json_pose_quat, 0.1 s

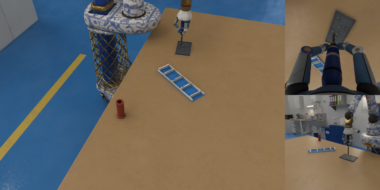R 412 -74 140, -2 -3 -100, 100 -1 -2, 21, tips 0 -18 145, 18 11 145, -13 8 145. Base. Camera 669 -1550 1056, -24 67 -71, 94 33 -1
{"arm": {"position": [0.412, -0.074, 0.140], "rotation": [0.004, 0.712, 0.702, -0.018], "gripper": 0.021, "thumb": [0.000, -0.018, 0.145], "index": [0.018, 0.011, 0.145], "middle": [-0.013, 0.008, 0.145]}, "base": [0.000, 0.000, 0.000]}

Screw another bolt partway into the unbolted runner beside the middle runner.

{"arm": {"position": [0.410, -0.075, 0.132], "rotation": [0.008, 0.720, 0.694, -0.019], "gripper": 0.018, "thumb": [-0.001, 0.010, 0.127], "index": [-0.016, -0.011, 0.118], "middle": [0.019, -0.009, 0.119]}}
